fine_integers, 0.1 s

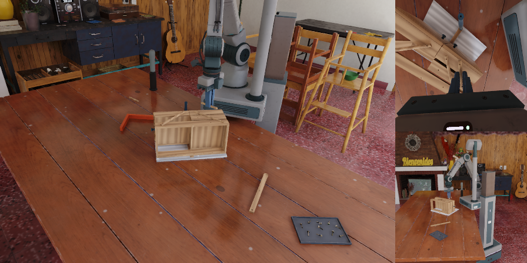R 79 414 193, 0 0 -100, -35 -94 0, 6. Base. Camera -159 1408 679, 23 -82 -52, -95 -30 4
7853,41351,19314,30882,-5508,3,628,0,0,0

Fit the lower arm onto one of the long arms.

6061,42330,18028,31025,-5014,8,38,1,1,-1
